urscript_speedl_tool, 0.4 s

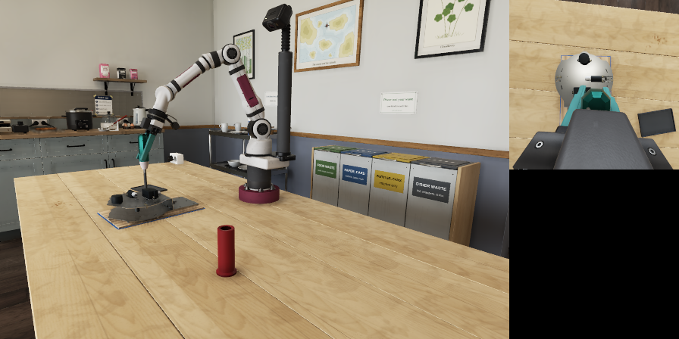R -402 178 1139, -32 91 -25, -61 0 79, 32. Camera 377, 0 19 98, 100 -1 0

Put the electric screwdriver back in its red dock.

speedl(in_tool([0.000, 0.000, 0.000, 0.00, 0.00, 0.00]), a=5)
rq_move(254)
